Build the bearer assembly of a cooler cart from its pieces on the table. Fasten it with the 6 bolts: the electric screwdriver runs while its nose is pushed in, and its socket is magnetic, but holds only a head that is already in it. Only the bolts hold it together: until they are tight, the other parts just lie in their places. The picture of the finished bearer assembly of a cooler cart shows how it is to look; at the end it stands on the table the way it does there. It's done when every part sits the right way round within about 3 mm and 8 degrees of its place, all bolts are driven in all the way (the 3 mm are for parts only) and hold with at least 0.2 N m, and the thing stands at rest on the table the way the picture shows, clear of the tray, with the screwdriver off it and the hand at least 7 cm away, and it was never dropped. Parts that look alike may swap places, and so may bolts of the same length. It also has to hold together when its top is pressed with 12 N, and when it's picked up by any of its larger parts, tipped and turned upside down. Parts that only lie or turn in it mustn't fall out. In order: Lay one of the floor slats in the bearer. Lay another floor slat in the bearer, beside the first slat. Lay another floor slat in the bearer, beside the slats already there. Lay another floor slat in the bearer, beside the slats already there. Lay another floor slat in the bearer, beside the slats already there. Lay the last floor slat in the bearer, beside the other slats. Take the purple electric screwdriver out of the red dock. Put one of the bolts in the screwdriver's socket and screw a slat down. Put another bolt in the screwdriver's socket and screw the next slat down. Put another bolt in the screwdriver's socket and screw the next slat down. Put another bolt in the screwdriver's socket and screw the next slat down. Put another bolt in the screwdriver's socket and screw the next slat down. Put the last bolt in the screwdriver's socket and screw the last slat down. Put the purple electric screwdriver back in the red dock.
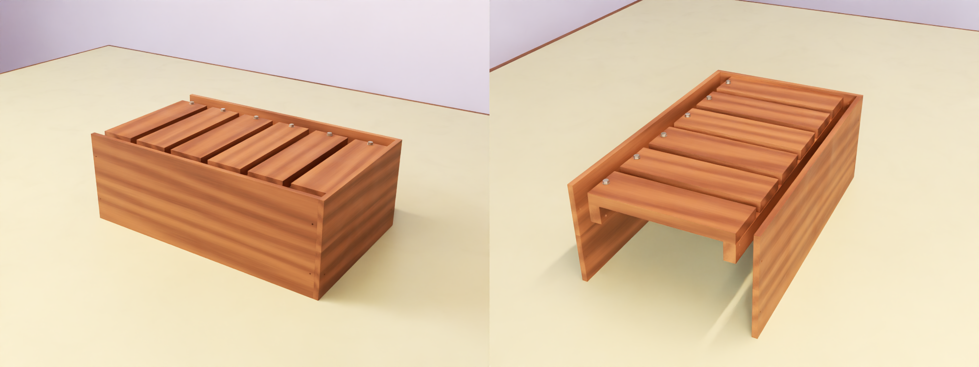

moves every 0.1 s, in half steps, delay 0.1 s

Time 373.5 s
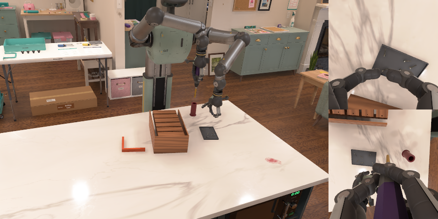C528 R558665666500600500471500596023t500489644i523493641m500530647r477493641e487572653 L588723656498600505540506408008t500514629i523397629m500488631r477398629e625608702

R497494503 L496542499
R497494503501502498500 L496556499
L496556501
R496498501500500500500 L498548501
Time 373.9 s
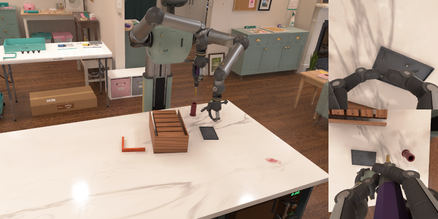C528 R558664666501600500472500596023t500489644i523493641m500530647r477493641e487572652 L588734656498600506540506409008t500514629i523397629m500488631r477398629e623617700

Rt500525486 L496534501498502499500
L495518503
Rt500526485m500468488
L499500502
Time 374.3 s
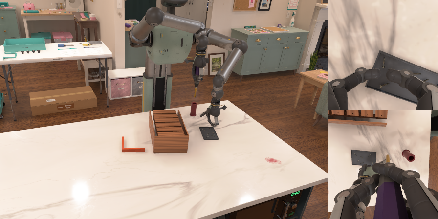C528 R558665666500600500472500596023t500488644i523493641m500530647r477493641e487572652 L587740656498600505539506408008t500514629i523397629m500488631r477398629e622620699

hold
Rr500498499
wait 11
L498502501
L498512501
